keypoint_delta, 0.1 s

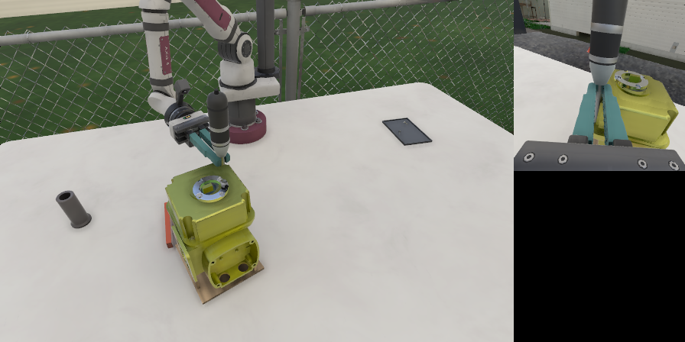R -86 354 453, 62 16 -77, -77 -3 -63, 10. Camera 561, -2 65 76, 100 4 0

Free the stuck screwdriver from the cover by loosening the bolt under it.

R487500489514498518532498526
